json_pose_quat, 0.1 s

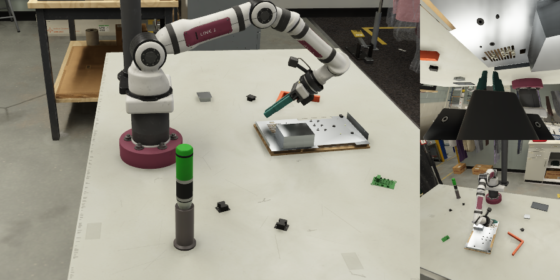R 350 128 814, -70 23 -68, -36 -93 5, 12. Camera 1 -1324 1496, 11 88 -47, 99 -11 2
{"arm": {"position": [0.350, 0.128, 0.814], "rotation": [0.050, -0.899, 0.178, 0.397], "gripper": 0.012}}

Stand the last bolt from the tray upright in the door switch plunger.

{"arm": {"position": [0.329, 0.167, 0.818], "rotation": [0.022, -0.910, 0.191, 0.369]}}
